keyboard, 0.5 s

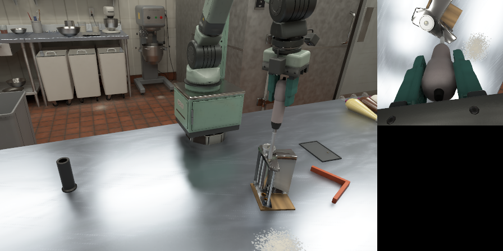R 241 222 618, 10 99 9, 66 0 -75, 35. Camera 579, 1 44 90, 100 -1 0

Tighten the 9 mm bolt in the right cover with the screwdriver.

> f3 x10
